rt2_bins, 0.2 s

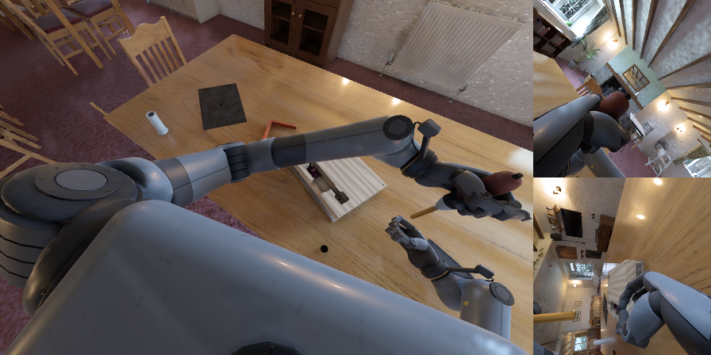R 362 -277 111, 12 95 30, 85 6 -52, 0, tips 17 40 107, 24 51 109, 6 44 67, -13 42 60. L 306 -307 354, -91 -42 2, -42 91 -1, 0, tips 38 -59 105, 24 -37 70, 6 -36 69, -12 -32 64. Base. Head 21 62. Camera 110 22 647, 44 17 -88, 36 -93 0

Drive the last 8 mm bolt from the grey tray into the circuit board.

0 128 128 136 132 132 152 254 128 128 128 128 128 128 128 128 128 128 128 128 128 128 113 128 128 128 255 128 128 128 128 129 128 128 128 128 128 128 128 128 128 128 128 128
